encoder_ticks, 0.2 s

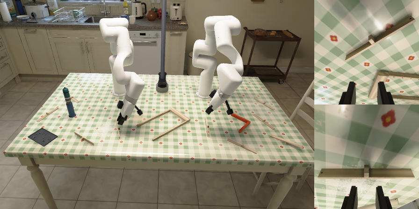R joints 31 12 -9 132 -37 44 -58, 495 -242 76, 14 -43 -89, 95 31 0, 24. L joints 25 4 -29 128 20 67 34, 443 299 135, -26 -30 -92, 76 -65 -1, 29. Camera 1507 12 891, -82 -3 -57, -4 100 1
2400,2185,1940,3548,1624,2553,1391,24,2328,2097,1715,3504,2273,2807,2437,29

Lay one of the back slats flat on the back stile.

2400,2185,1940,3548,1625,2554,1391,24,2306,2103,1700,3544,2356,2744,2523,31
